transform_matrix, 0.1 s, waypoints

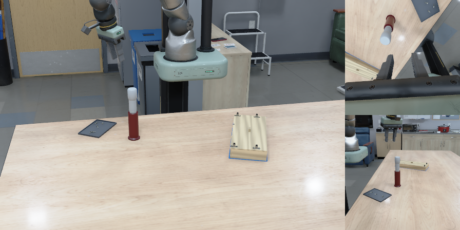R 428 -320 321, -13 23 -96, -86 -50 0, 36. Base. Camera 2040 -420 771, -90 17 -39, 19 98 0
matrix: 0.487 -0.863 -0.133 0.428 -0.833 -0.505 0.227 -0.320 -0.263 0.001 -0.965 0.321; gripper: 0.036
base: 0.000 0.000 0.000

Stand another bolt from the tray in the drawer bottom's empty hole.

matrix: 0.358 -0.925 -0.126 0.411 -0.873 -0.380 0.306 -0.338 -0.331 0.000 -0.944 0.324
base: 0.000 0.001 0.000
